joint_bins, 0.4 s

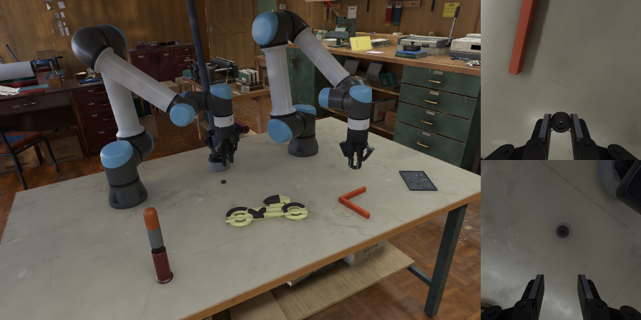R joints 55 -4 129 126 90 24, 175 -22 879, 1 0 -100, -52 86 0, 37. L joints -21 -9 140 131 91 92, 417 415 847, -1 2 -100, -92 -39 0, 21. Camera 1285 -443 1445, -83 35 -44, 42 90 -7

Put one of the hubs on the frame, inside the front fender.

133 125 137 133 128 135 109 182 146 112 129 127 133 0
